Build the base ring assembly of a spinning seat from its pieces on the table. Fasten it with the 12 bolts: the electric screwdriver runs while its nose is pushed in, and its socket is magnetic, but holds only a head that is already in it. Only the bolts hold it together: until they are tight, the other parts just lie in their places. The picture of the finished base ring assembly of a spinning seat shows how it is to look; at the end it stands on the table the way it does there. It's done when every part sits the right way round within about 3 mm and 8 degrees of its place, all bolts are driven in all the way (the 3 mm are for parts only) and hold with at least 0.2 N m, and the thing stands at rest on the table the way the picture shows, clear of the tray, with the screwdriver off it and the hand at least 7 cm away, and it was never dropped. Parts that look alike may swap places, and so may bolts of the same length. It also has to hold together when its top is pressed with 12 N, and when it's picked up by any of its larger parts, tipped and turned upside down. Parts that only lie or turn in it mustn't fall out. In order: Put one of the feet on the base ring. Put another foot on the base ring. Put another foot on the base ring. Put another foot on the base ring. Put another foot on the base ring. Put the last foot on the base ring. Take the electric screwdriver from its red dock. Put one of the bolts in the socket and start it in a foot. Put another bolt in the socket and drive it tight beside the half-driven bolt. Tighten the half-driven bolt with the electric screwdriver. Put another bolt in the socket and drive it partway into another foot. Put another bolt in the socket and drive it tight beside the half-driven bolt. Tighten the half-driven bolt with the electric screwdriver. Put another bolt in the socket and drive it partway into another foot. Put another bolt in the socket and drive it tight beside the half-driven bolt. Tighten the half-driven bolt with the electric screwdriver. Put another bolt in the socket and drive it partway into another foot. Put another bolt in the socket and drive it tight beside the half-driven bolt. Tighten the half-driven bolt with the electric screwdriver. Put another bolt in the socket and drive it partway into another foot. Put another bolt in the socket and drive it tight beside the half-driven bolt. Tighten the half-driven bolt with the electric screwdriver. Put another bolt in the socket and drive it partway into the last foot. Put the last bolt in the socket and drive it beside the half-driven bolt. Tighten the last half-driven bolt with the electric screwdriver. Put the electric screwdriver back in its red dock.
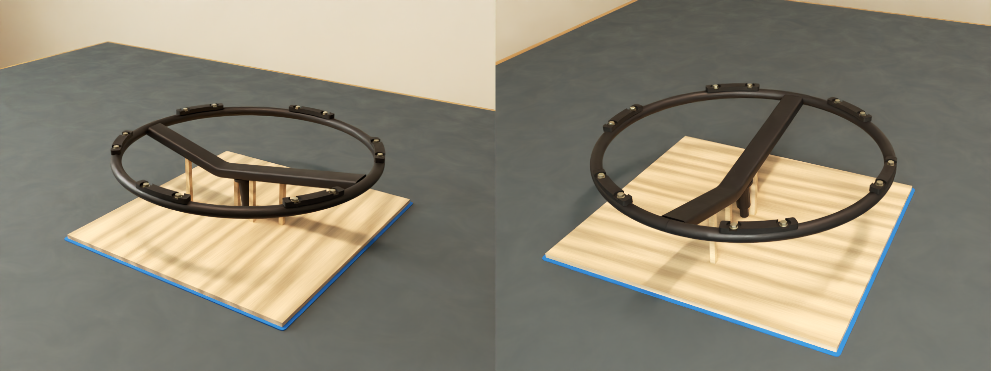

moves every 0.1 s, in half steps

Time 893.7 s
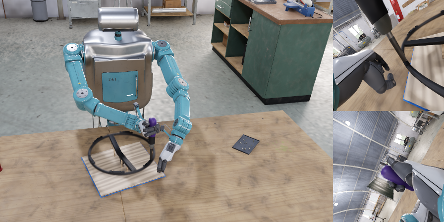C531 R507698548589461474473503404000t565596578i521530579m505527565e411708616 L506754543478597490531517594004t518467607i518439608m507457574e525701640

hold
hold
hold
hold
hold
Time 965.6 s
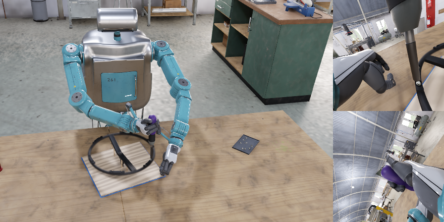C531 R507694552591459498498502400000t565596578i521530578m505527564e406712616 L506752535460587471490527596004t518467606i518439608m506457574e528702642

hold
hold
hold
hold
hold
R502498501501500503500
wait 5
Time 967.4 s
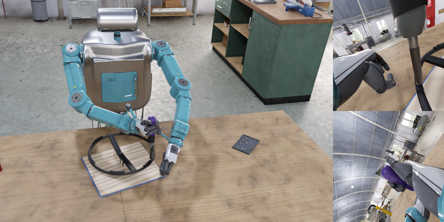C531 R507696552592460498498502400000t565596578i521530578m505527564e405713616 L506752535460587471490527596004t518467606i518439608m506457574e528702642

R500504500498500499500
R500506500
R500508500
R500510500
R499512497501500498500
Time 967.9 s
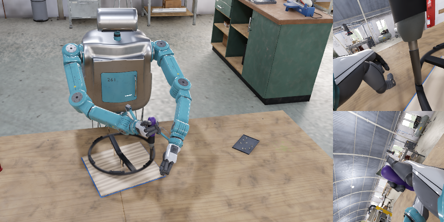C531 R507697552591460498498501400000t565596578i521530578m505527564e406713616 L506752535460587471490527596004t518467606i518439608m506457574e528702642

R498512499
R500512500
hold
hold
hold
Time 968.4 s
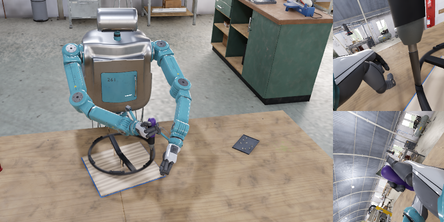C531 R507698552591459498498501400000t565596578i521530578m505527564e406713616 L506752535460587471490527596004t518467606i518439608m506457574e528702642

hold
R499508502
hold
R498510499
hold
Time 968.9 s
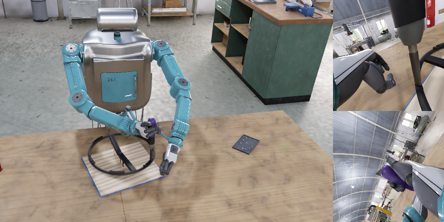C531 R507698552591459498498501400000t565596578i521530578m505527564e406713616 L506752535460587471490527596004t518467606i518439608m506457574e528702642

R500510500
hold
R499510502
hold
R498512499
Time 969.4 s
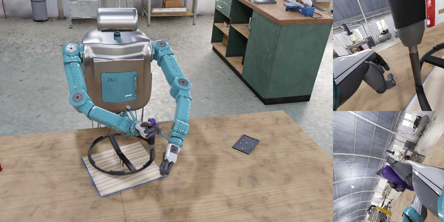C531 R507698552591459498498501400000t565596578i521530578m505527564e406713617 L506752535460587471490527596004t518467606i518439608m506457574e528702642

hold
hold
hold
hold
hold
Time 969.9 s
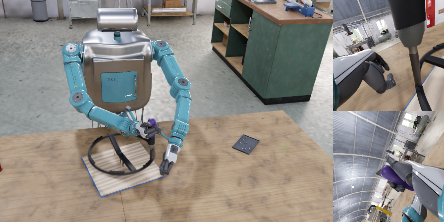C531 R507698552591459498498501400000t565596578i521530578m505527564e406713616 L506752535460587471490527596004t518467606i518439608m506457574e528702642

hold
hold
hold
hold
hold
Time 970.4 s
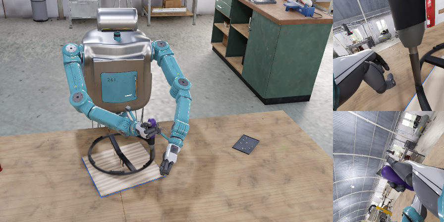C531 R507698552591459499499501400000t565596578i521529577m505527563e406713616 L506752535460587471490527596004t518467606i518439608m506457574e528702642

R498510499
hold
hold
hold
hold
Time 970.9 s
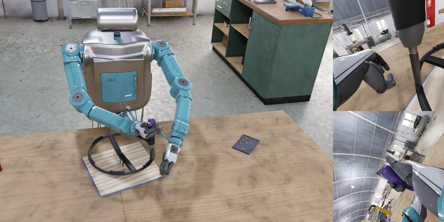C531 R507698552591459498498501400000t565596578i521530578m505527564e406713616 L506752535460587471490527596004t518467606i518439608m506457574e528702642

hold
R498506499
R497502501
R497494501
R499486502e496494495
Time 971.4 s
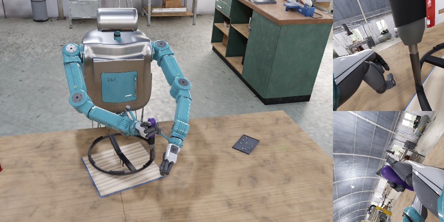C531 R507698552591459498498501400000t565596578i521530578m505527564e406713616 L506752535460587471490527596004t518467606i518439608m506457574e528702642

R500480500
R501476503
R501486503
hold
hold
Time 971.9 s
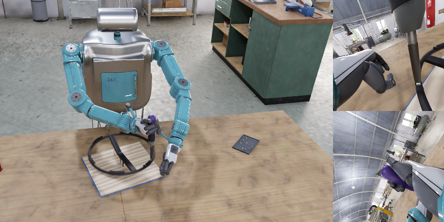C531 R507694552591458498498502400000t565596578i521530578m505527564e405712616 L506752535460587471490527596004t518467606i518439608m506457574e528702642

hold
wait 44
R501498498
R501496498
R501490498
R498480499
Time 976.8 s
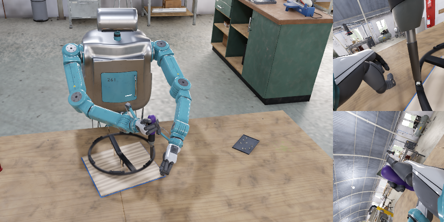C531 R507694552591458498498502400000t565596578i521530578m505527564e405712616 L506752535460587471490527596004t518467606i518439608m506457574e528702642

R492470498
R477458497
R459450492
R445444488e445492484
R443448487
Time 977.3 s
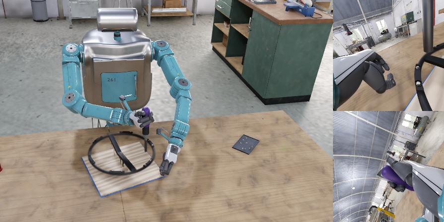C531 R499683550591459498498502400000t565596578i521530578m505527564e397712613 L506752535460587471490527596004t518467606i518439608m506457574e528702642

R456458490
R473474495
R490488497
R496498498
hold
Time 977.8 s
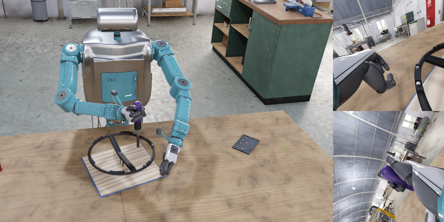C531 R492677548591459498498502400000t565596578i521530578m505527564e390709611 L506752535460587471490527596004t518467606i518439608m506457574e528702642

R500498500
hold
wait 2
B499502500
B497510500
B492522500
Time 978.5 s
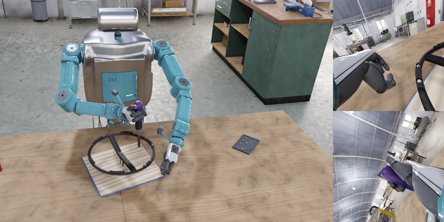C531 R494677549591458498498502400000t565596578i521530578m505527564e392709612 L508752536461587471490527596004t518467606i518439608m506457574e530702643

B487536500
B484546500
B482552500
B481554500
B482552500
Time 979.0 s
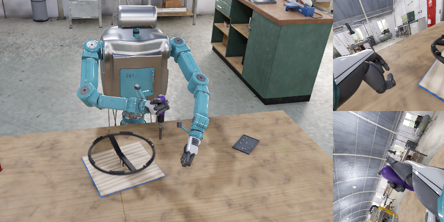C531 R519677565591458498498501400000t565596578i521530578m505527564e414709627 L533752552460587471490527596004t518467606i518439608m506457574e552702657

B485545500
B488534500
B492522500
hold
hold
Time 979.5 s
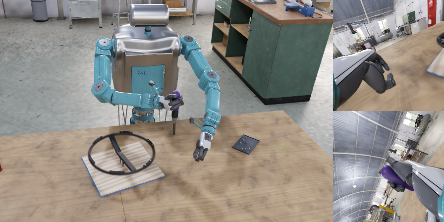C531 R531676573591458498498501400000t565596578i521530578m505527564e429709636 L545752560460587471490527596004t518467606i518439608m506457574e567702667

hold
hold
hold
hold
hold
hold
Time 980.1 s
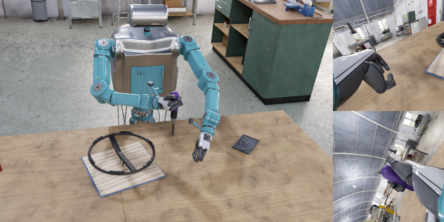C531 R530677573591458498498502400000t565596578i521530578m505527564e429709636 L544752559460587471490527596004t518467606i518439608m506457574e566702666

hold
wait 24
L507502504
L517504507501500498500
L538510514503500495500
L557514522505502491500
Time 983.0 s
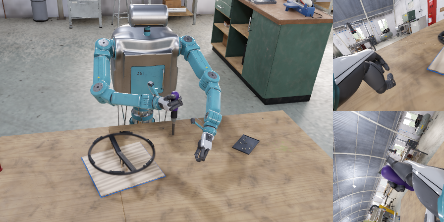C531 R530677573591458498498502400000t565596578i521530578m505527564e429709636 L548753561462588472490526596004t518467606i518439608m506457574e569702668

L578516533506502489500
L590518540507502488500
L596518545508502486500
L594518549508502486500
L593516555508504486500e556492539
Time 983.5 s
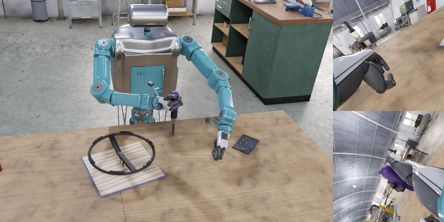C531 R530677573591458498498502400000t565596578i521530578m505527564e429709636 L572758572472594478495521598004t518467606i518439608m506457574e582703676

L590512560509504487500
L587510563508504489500
L584510564508504489500
L583506565509504487500
L581502569509504487500
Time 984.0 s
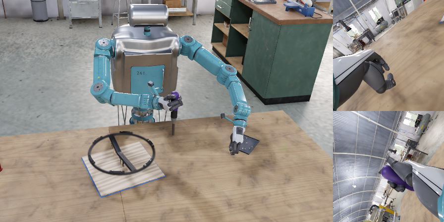C531 R530677573591458498498502400000t565596578i521530578m505527564e429709636 L595761589483598486501514599004t518467606i518439608m506457574e596701688

L577502571509504487500
L576504573511504488500e538482548
L574502574511504488500
R500498500 L573498576511506488500
L565496574510506490500
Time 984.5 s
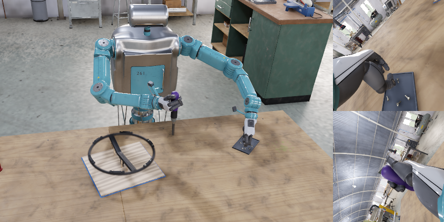C531 R530677573591458498498502400000t565596578i521530578m505527564e429709636 L616762609494600496506504600004t518467606i518439608m506457574e606697703

L554496568509504491500
L540496551507502492500
L527496535506502494500
L513498518
hold
